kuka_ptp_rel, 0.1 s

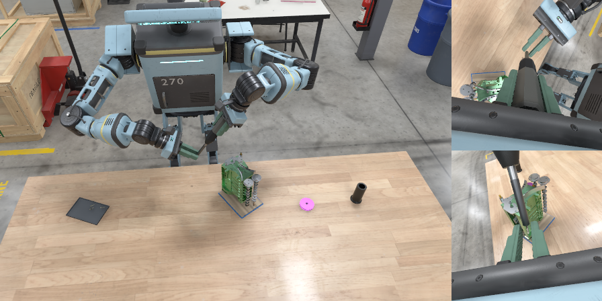R joints 77 35 -70 111 -98 41 -16, 455 31 259, 15 86 -50, 99 -17 0, 15. L joints 113 41 -76 96 -63 85 -12, 472 122 402, -9 -49 -87, -93 -28 25, 31. Torso joints 476. Base. Camera 1338 77 1191, -69 6 -72, 9 100 0

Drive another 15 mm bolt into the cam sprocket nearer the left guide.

L: PTP_REL {A1 -0.03, A2 0.07, A3 0.02, A4 -0.03, A5 0.00, A6 0.05, A7 -0.08}
L: GRIP(0.0)
